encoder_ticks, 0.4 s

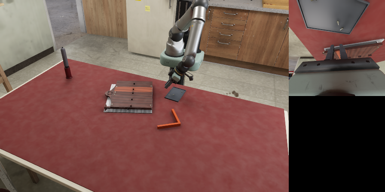R joints -48 39 -29 110 -20 42 -63, 510 92 826, 13 -52 -85, 97 22 1, 17. Torso joints 453. Base. Camera 1688 443 1616, -75 -32 -58, -40 92 0
1501,2496,1715,3296,1818,2529,1333,17,453,0,0,2048

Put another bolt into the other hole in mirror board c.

1355,2615,1659,3251,1732,2601,1466,14,453,0,0,2048
